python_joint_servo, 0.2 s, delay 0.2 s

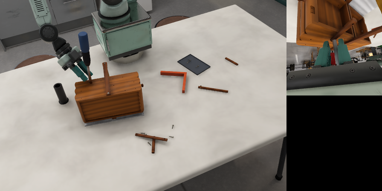R joints 97 49 47 125 22 24 -117, 322 -272 187, 55 39 -74, -59 81 0, 22. Camera 1239 -337 920, -67 22 -70, 39 92 -8
arm.servo_j([1.687, 0.853, 0.821, 2.180, 0.379, 0.412, -2.036])
arm.gripper.move(0.022)

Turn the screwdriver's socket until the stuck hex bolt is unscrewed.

arm.servo_j([1.666, 0.813, 0.815, 2.206, 0.374, 0.369, -2.024])
arm.gripper.move(0.000)
